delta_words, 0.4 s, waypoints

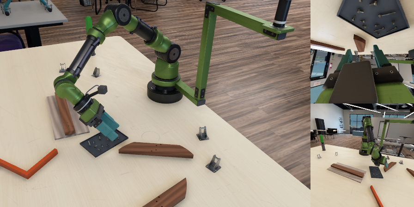R -123 600 763, 70 71 -10, -6 20 98, 66. Camera 674, 2 54 84, 100 -3 0

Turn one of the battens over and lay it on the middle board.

R right 52 down 31 near 13 tipaway 11 cw 7 tipright 6
